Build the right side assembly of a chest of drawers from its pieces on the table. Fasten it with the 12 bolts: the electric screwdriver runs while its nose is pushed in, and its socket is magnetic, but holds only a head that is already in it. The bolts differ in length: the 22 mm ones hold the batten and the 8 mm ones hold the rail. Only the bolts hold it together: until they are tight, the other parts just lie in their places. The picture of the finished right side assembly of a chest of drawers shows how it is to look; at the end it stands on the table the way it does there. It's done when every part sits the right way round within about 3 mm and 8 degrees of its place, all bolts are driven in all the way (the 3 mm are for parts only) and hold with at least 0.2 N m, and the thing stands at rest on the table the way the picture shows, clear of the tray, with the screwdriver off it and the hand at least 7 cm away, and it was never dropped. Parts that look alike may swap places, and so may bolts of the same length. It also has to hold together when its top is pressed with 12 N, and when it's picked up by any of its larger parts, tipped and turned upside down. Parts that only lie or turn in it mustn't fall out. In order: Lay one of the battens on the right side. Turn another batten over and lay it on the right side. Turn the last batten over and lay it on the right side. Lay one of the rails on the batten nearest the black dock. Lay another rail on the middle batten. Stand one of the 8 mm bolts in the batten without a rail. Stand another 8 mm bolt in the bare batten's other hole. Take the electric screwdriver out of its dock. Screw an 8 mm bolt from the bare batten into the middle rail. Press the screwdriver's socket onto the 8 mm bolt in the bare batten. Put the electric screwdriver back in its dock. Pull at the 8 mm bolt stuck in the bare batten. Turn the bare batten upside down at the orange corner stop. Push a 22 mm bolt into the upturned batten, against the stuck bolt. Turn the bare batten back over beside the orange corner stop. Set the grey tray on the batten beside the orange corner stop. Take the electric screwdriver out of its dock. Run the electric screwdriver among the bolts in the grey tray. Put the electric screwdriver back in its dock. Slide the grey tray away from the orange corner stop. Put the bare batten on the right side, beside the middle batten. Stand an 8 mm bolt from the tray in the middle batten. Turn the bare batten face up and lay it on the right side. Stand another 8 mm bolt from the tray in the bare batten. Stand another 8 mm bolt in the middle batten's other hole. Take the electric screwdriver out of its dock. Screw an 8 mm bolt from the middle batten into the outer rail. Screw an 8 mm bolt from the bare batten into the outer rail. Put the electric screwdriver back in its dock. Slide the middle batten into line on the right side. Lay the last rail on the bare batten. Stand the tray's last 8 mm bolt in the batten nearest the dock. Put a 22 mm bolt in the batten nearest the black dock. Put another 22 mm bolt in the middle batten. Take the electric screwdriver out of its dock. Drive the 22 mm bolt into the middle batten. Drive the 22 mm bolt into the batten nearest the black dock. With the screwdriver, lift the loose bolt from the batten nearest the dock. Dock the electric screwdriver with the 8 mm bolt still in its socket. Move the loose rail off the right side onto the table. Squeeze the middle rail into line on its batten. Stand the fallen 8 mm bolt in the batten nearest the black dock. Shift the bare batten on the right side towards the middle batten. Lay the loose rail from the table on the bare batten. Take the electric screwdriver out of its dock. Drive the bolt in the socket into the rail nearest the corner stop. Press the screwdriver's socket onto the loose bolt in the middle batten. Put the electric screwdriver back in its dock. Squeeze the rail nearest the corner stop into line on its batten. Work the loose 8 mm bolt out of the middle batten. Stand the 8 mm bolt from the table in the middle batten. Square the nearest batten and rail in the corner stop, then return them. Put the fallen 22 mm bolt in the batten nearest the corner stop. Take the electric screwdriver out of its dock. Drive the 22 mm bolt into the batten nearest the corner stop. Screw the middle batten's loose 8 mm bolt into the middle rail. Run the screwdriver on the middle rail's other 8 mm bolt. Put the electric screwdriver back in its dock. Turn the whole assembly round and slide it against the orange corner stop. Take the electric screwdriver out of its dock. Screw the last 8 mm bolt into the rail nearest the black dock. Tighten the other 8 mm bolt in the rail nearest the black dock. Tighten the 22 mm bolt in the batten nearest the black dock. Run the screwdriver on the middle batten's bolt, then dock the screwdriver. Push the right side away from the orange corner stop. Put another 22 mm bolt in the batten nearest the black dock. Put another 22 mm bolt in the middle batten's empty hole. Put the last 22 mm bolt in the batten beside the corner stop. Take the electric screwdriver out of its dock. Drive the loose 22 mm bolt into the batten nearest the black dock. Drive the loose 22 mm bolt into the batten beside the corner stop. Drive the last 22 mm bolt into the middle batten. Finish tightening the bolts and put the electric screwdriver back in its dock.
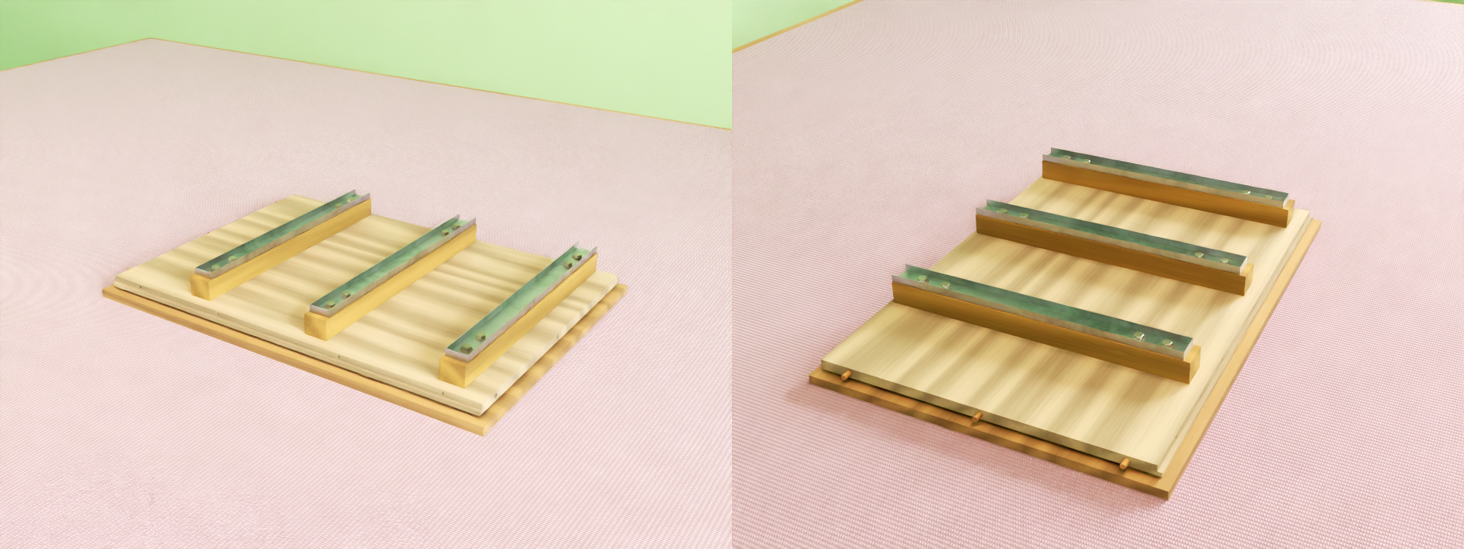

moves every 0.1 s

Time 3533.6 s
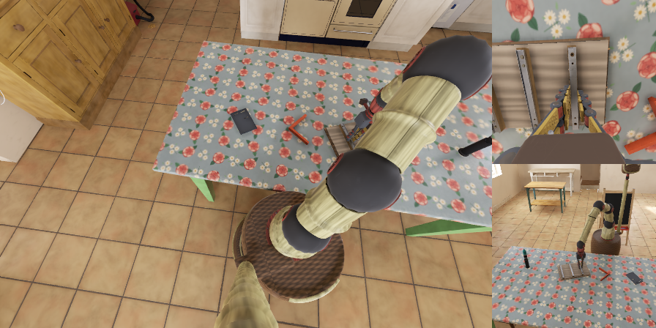C566 R630704376500600500402500478014e585559319

hold
hold
hold
hold
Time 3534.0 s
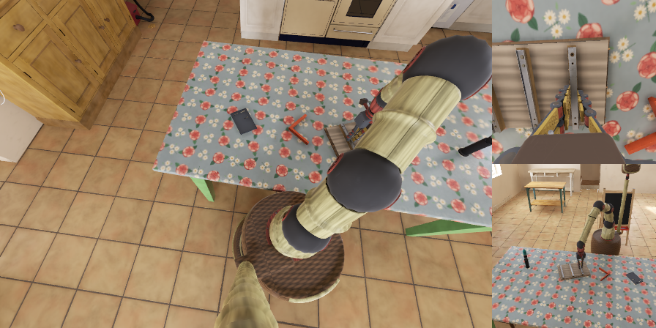C566 R630704376500600500402500478014e585559319

hold
hold
hold
hold
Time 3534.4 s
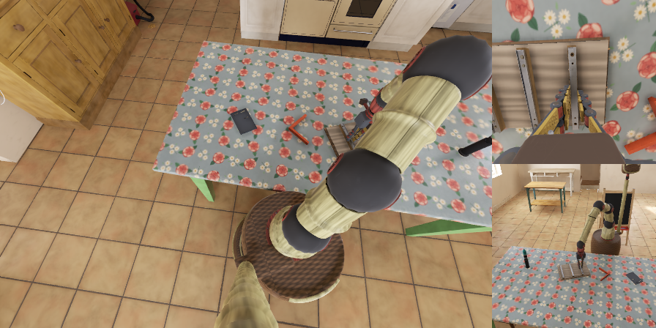C566 R630704376500600500402500478014e585559319

hold
hold
hold
hold
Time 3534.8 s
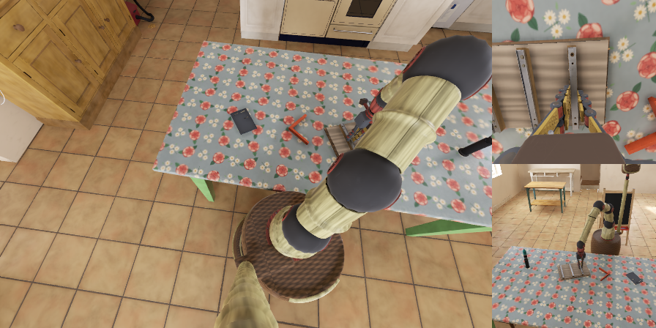C566 R630704376500600500402500478014e585559319

hold
hold
hold
hold
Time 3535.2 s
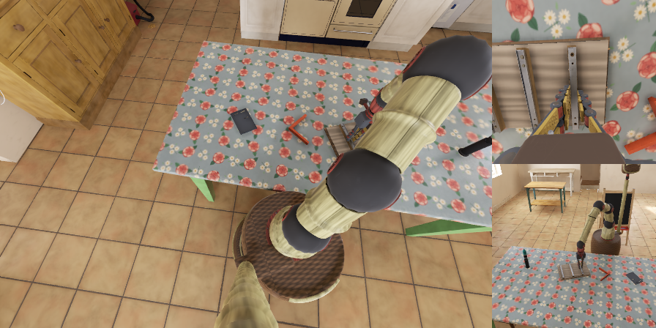C566 R630704376500600500402500478014e585559319

hold
hold
hold
hold
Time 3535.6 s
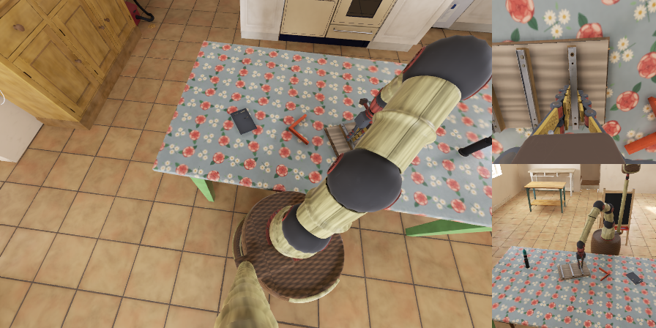C566 R630704376500600500402500478014e585559319

hold
hold
hold
hold
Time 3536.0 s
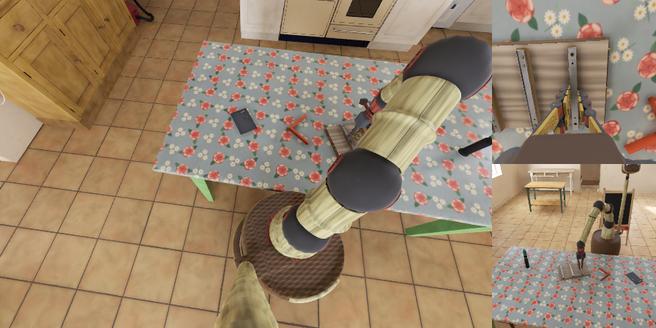C566 R630704376500600500402500478014e585559319

hold
R499498499500499500500
hold
hold
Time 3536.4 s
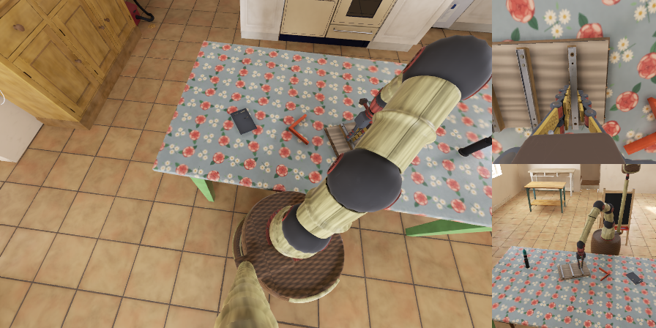C566 R630704376500600500403500477014e585559319

hold
hold
hold
hold
hold
